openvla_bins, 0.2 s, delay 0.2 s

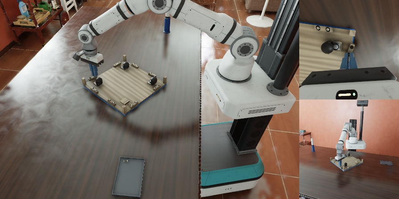R -286 -136 1223, 0 73 68, -87 -34 36, 4. Base. Camera 776, 0 -73 -68

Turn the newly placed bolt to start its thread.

128 129 129 128 128 128 32 128 128 128
